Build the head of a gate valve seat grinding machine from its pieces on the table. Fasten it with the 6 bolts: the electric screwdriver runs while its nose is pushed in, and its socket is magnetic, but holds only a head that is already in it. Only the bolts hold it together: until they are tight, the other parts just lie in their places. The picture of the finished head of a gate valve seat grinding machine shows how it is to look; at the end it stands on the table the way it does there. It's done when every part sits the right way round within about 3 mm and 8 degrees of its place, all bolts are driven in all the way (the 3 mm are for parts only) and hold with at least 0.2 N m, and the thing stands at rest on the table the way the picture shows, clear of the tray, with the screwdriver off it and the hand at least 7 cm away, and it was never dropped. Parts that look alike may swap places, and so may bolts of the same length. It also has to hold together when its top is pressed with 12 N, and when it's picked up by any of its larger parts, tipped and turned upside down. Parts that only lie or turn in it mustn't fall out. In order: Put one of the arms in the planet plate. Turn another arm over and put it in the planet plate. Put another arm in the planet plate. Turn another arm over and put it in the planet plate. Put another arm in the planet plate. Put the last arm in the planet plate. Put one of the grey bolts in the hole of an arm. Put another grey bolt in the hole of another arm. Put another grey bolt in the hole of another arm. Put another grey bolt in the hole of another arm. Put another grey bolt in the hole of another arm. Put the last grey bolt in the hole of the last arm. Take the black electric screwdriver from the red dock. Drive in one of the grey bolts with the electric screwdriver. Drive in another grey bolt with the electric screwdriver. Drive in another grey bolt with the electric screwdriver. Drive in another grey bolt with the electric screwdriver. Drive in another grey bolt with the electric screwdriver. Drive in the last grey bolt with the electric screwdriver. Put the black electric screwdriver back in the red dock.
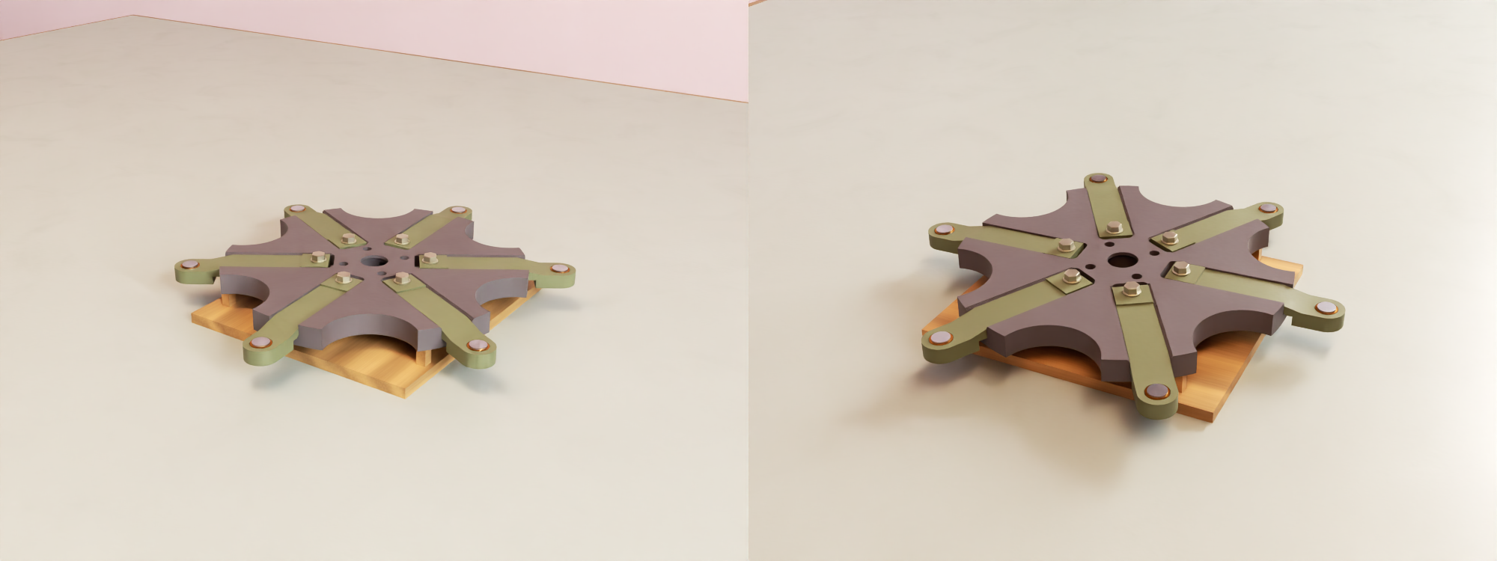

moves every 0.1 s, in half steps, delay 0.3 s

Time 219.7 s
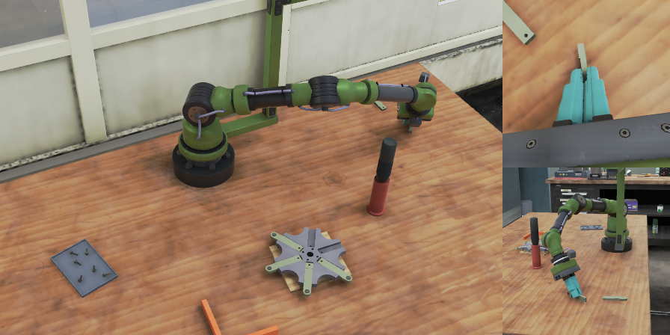C542 R623813650505582557600499493005e551747592

R471490425
R468496419
R471504425
R474512434e478494450
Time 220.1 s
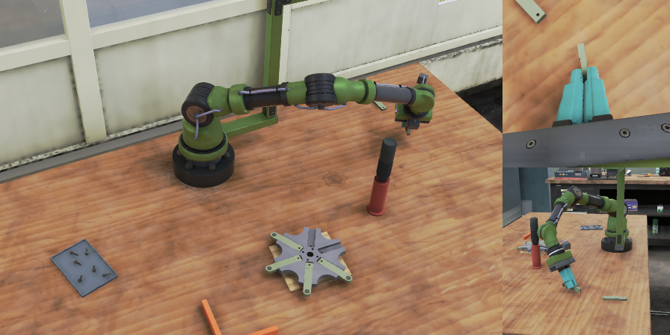C542 R619810639505582557600499493005e546739581

R478516450
R485518465
R491516480
R496516489
